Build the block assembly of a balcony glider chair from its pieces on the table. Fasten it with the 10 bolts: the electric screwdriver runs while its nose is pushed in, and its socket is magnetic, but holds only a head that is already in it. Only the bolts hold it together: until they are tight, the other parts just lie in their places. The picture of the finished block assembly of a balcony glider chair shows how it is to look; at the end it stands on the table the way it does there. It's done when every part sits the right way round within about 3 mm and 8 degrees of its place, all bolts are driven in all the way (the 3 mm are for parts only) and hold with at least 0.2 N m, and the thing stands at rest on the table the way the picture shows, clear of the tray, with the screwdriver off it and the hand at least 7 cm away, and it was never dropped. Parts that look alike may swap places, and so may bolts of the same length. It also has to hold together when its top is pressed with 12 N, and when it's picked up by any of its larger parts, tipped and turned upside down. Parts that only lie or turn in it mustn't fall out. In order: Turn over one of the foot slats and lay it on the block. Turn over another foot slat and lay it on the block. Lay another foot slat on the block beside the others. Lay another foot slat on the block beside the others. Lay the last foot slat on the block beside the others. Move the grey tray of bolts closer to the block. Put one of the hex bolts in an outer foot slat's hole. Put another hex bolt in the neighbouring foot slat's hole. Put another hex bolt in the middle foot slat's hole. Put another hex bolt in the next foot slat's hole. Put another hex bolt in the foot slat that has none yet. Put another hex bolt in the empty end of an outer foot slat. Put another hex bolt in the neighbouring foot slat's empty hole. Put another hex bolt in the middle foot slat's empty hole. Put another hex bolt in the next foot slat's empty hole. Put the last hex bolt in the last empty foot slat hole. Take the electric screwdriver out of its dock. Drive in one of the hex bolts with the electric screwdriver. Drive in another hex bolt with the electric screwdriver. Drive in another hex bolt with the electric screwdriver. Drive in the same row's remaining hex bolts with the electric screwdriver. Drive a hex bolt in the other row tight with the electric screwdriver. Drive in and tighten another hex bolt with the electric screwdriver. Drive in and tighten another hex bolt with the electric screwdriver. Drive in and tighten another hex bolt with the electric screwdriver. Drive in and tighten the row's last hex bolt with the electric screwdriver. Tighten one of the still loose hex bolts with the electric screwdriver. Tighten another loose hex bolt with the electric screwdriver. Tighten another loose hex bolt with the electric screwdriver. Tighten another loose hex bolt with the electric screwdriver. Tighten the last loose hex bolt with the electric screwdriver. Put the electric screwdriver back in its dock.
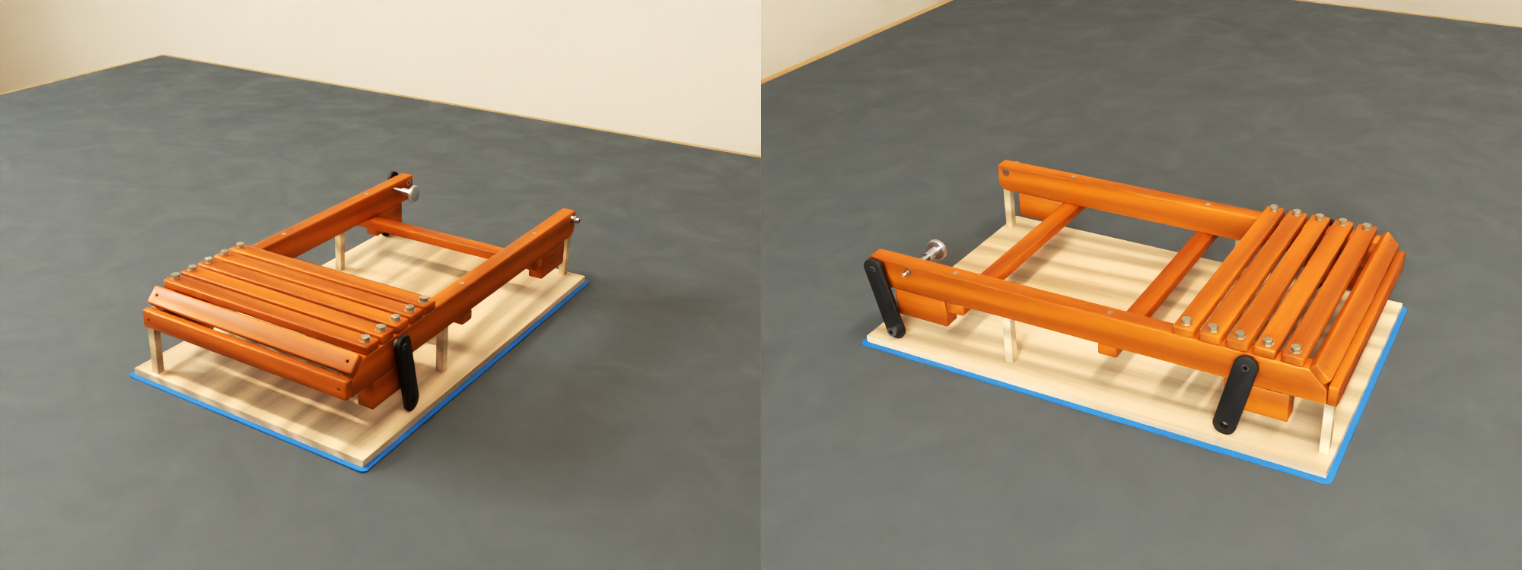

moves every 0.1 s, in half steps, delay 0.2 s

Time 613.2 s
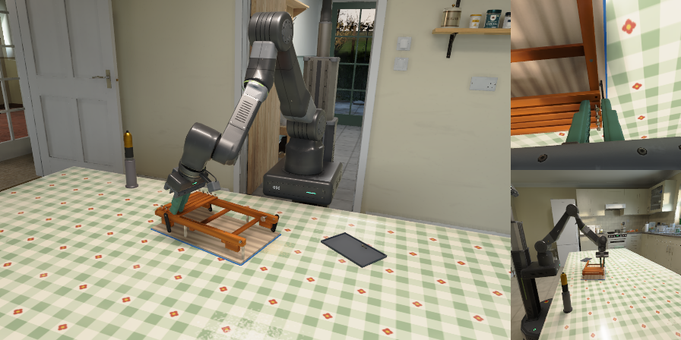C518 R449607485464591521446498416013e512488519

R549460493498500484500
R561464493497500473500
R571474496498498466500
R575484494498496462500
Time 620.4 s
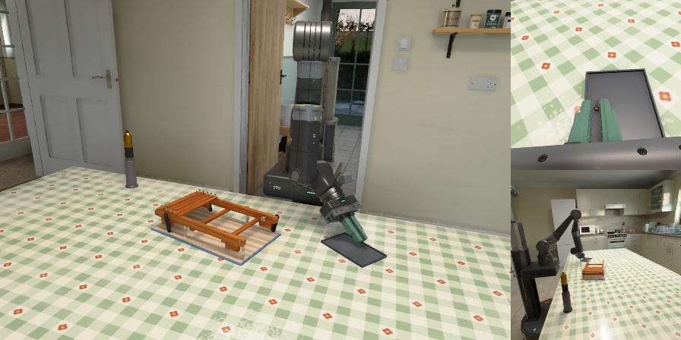C518 R577623474545559433418499443010e537495503

R510508487
R509508489
R507508491500500500500
hold
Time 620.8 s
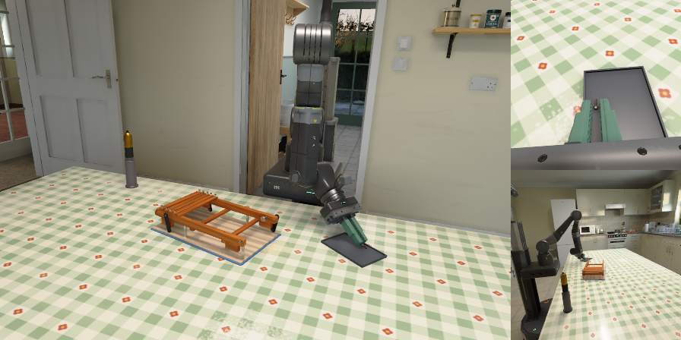C518 R577623473545559433417499444010e538496503

hold
hold
hold
hold
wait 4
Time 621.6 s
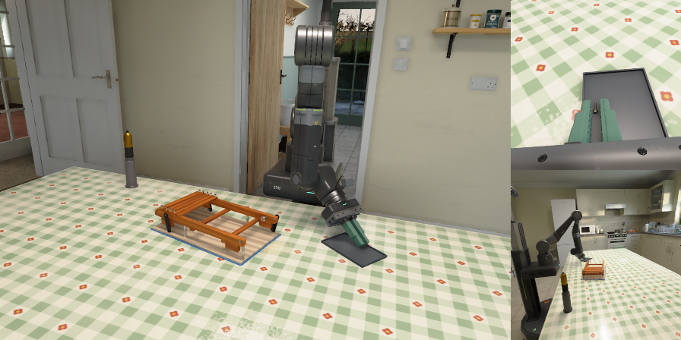C518 R578624472545559433417499444010e539496502

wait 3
R502500500502502500500
R504496500502506500500
R504498502500506500500
R504502502
R502504504500502500500
hold
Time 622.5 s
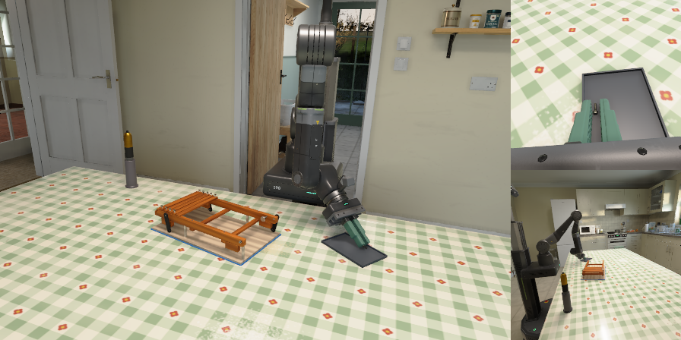C518 R578623472542559431415499447009e540496502

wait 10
R502502504502500500490
hold
hold
hold
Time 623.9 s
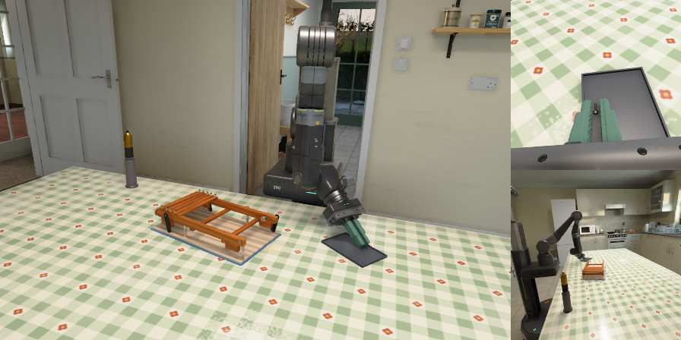C518 R578624472541559431414499448009e540497502

hold
R502502502
hold
hold
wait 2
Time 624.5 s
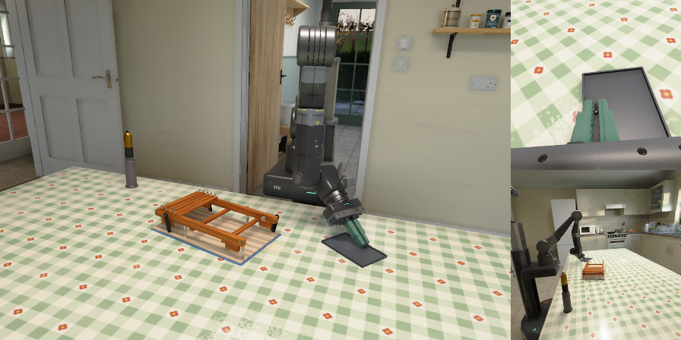C518 R578624472541559431414499448006e540497502

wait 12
R502500502
R500490502
R498474502500498500500
R482452502500492498500
R461440504501488494500
R437442503503480492500
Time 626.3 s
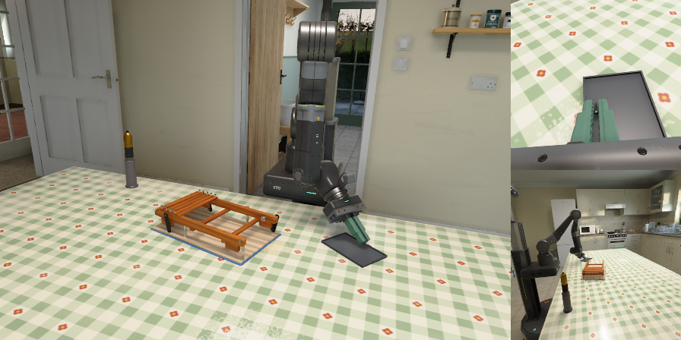C518 R577618472543559432416500446006e539490507

R421454503507474493500
R409464506509472495500
R404470511510470497500
R402474513514470502500
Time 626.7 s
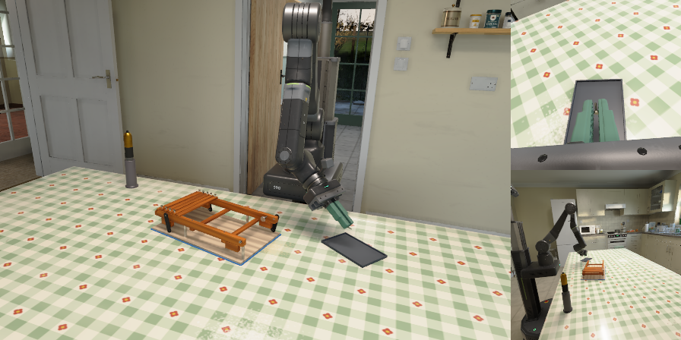C518 R561608473558559443426507433006e529480520

R398478513518472504500
R398482513519472508500
R398482513521474512500
R398482511520476516500
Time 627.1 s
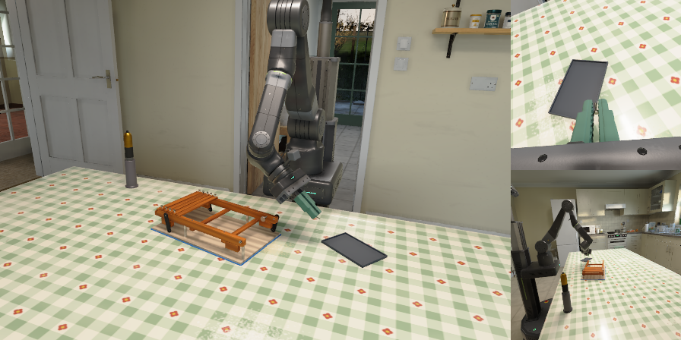C518 R539603476567565464442514420006e522478526

R398482511522476521500
R400486509521480525500
R407488507521482527500
R411488506521486529500
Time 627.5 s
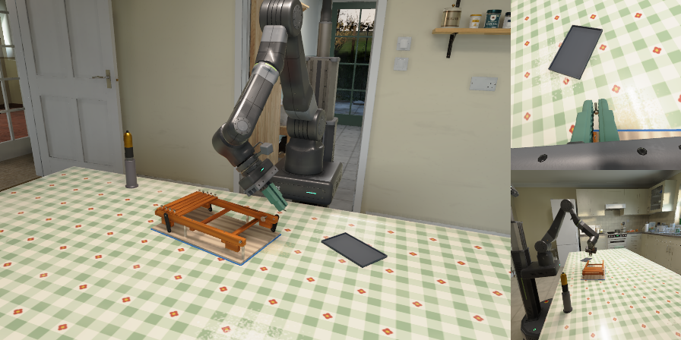C518 R517599478561578485454520414006e518478528

R413488504518488532500
R417490505516490534500
R423490505516492534500
R425490506516494536500
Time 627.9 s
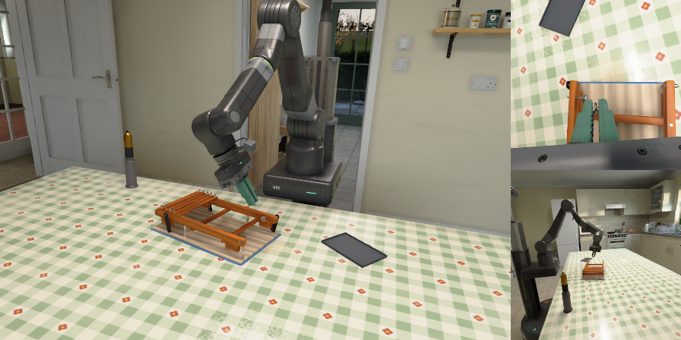C518 R498597479542591502457522413006e517478527

R427492506514496536500
R427492506510498537500
R427494506510498537500
R431498506508498537500
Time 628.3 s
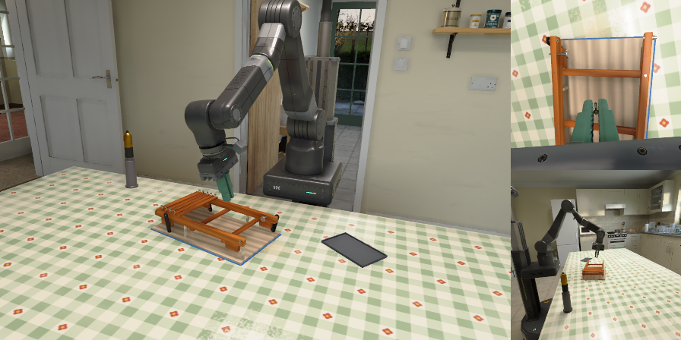C518 R484595480521597512454520414006e518479527

R433502506508500537500
R435506507506502539500
R437510507504502539500
R439512505502500538500
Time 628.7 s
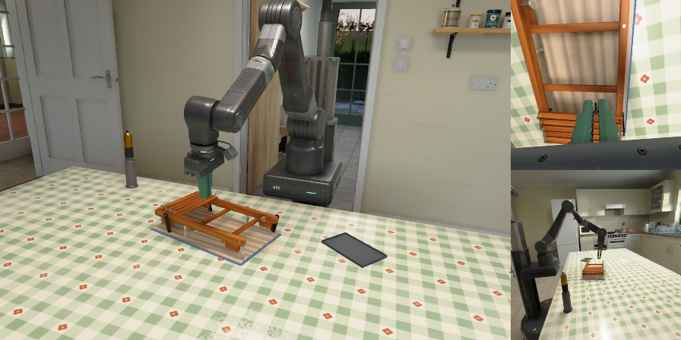C518 R466595481491598518449511415006e518480525

R441516505502500536500
R455530505501500528500
R472544503502500520500
R486540502
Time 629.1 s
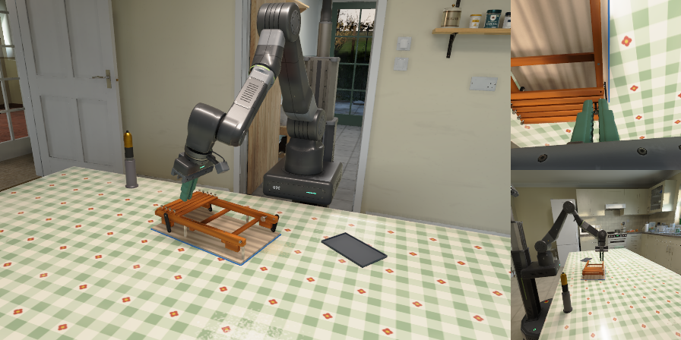C518 R454599482467592520447499415006e516483522

R496528502
R502514502
R502508502
hold
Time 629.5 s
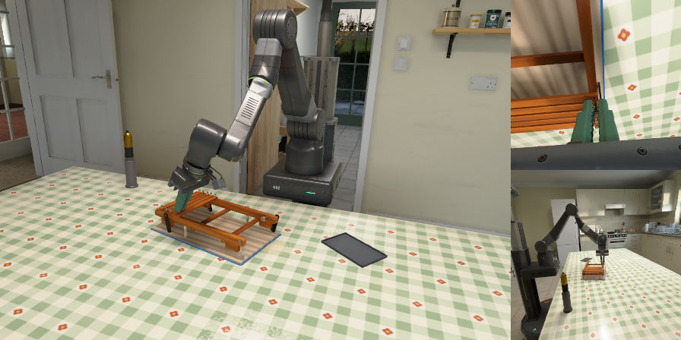C518 R452605483463591520447497415006e514486519

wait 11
R502500502
R504504502
R504506502
R502504502
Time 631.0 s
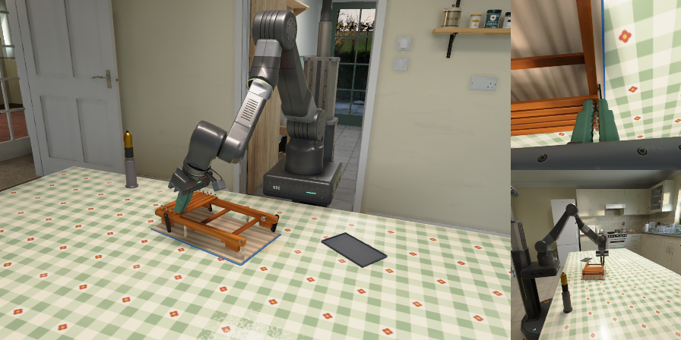C518 R452606483463591520447497415006e514487519

R500502502
hold
R500500500
R500500502
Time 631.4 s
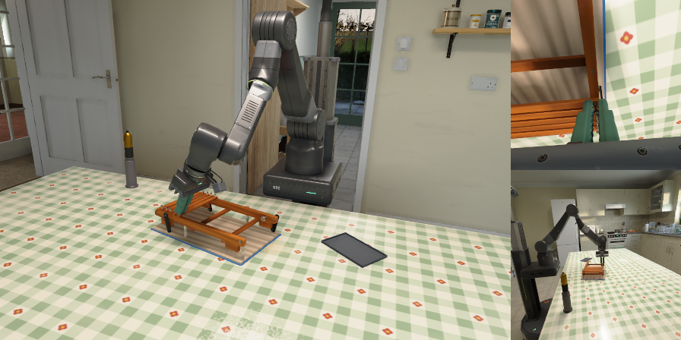C518 R452607483463591520447497415006e514487518

hold
R502500502
R504500500
hold
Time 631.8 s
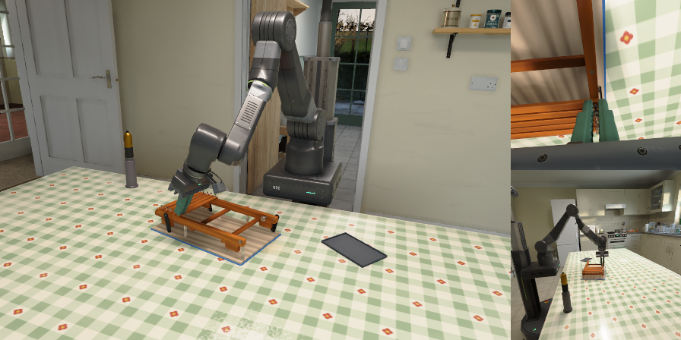C518 R452607483463591520447497415006e514487518

hold
hold
hold
hold
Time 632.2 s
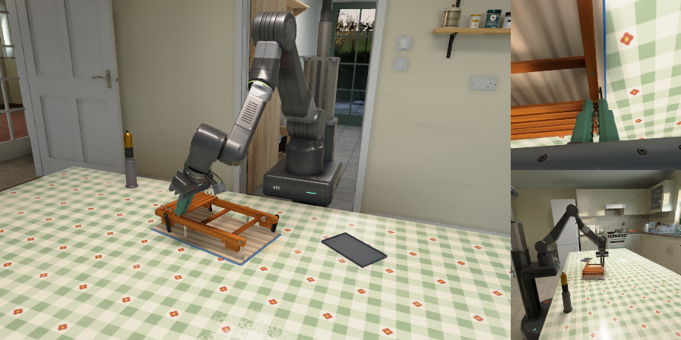C518 R452608483463591520447497415006e514487518

hold
hold
hold
hold
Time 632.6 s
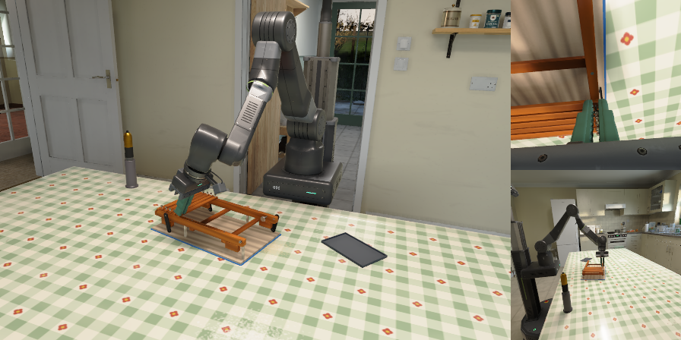C518 R452608483463591520447497415006e514487518

hold
hold
hold
hold
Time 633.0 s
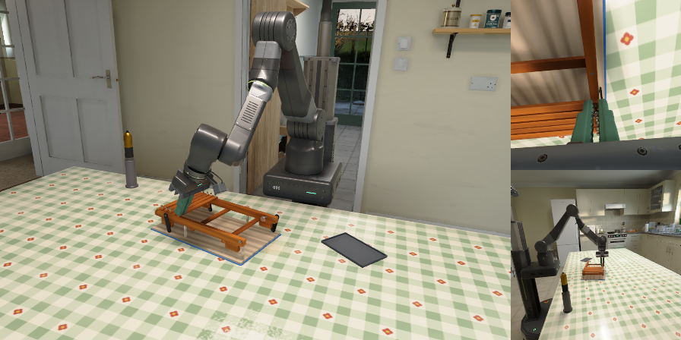C518 R452608483463591520447497415006e514487518

hold
hold
hold
hold
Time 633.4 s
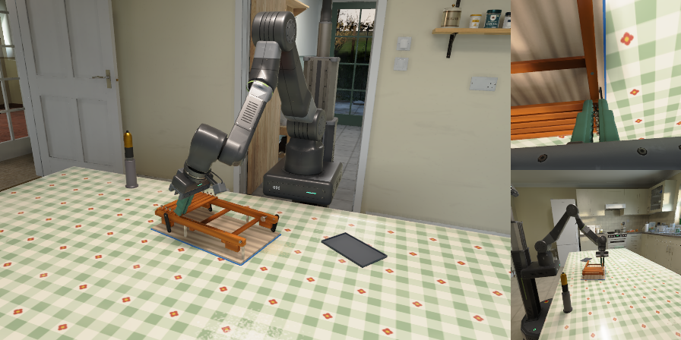C518 R452608483463591520447497415006e514487518

hold
hold
hold
hold
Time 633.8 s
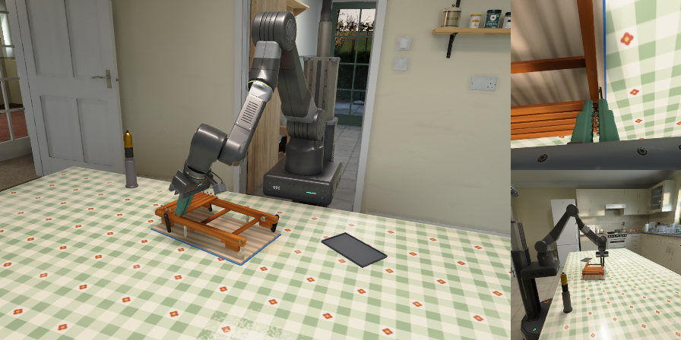C518 R452608483463591520447497415006e514487518

hold
hold
hold
hold
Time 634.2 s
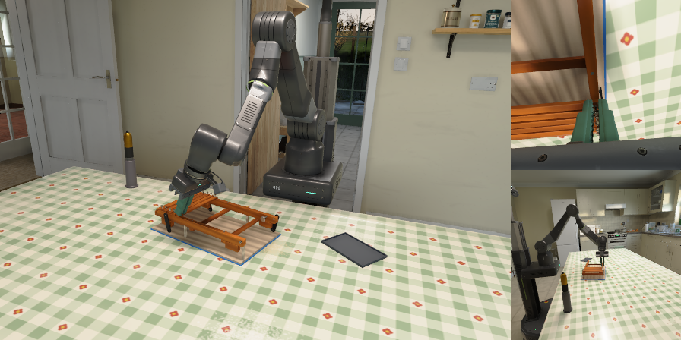C518 R452608483463591520447497415006e514487518

hold
hold
hold
hold
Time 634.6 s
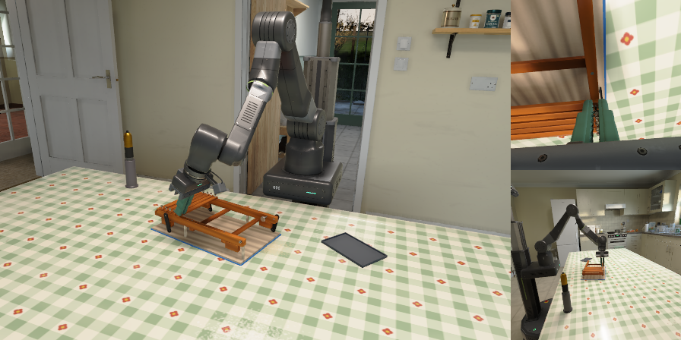C518 R452608483463591520447497415006e514487518

hold
hold
hold
hold
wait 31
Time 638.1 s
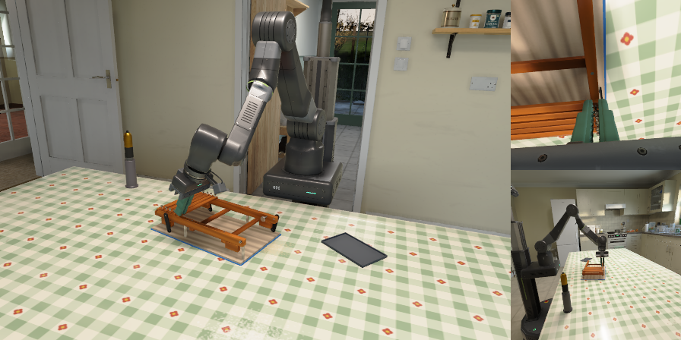C518 R452608483463591520447497415006e514487518

hold
hold
hold
hold
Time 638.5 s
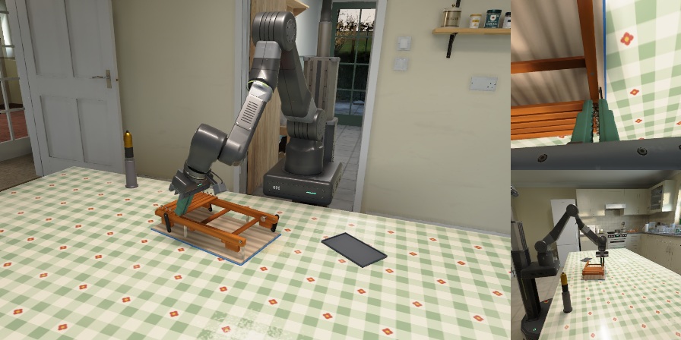C518 R452608483463591520447497415006e514487518

hold
hold
hold
hold
